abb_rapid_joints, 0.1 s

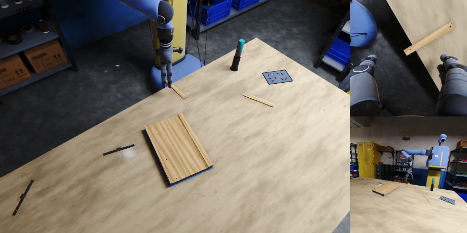R joints 79 77 -104 116 -69 -13 162, 538 -525 77, 0 0 -100, 82 -57 0, 152, tips 0 -92 177, 15 91 178, -15 91 178. Torso joints 791. Base. Camera 1316 -1073 954, -47 37 -80, 61 79 1
MoveAbsJ [79.2,76.5,-103.9,115.9,-69.1,-12.9,162.2], vmax, fine, tool0;
g_MoveTo 152.3;
Set_thumb [0.0,-92.0,176.7];
Set_index [15.2,90.8,177.8];
Set_middle [-15.2,90.9,177.8];
Set_torso [791.2];
Set_base [0.0,0.0,0.0];

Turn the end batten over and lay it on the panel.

MoveAbsJ [79.1,76.8,-103.9,116.3,-68.8,-13.4,162.3], vmax, fine, tool0;
Set_thumb [0.0,-90.0,177.7];
Set_index [15.2,88.8,178.8];
Set_middle [-15.2,88.9,178.8];
Set_base [0.0,0.1,0.0];
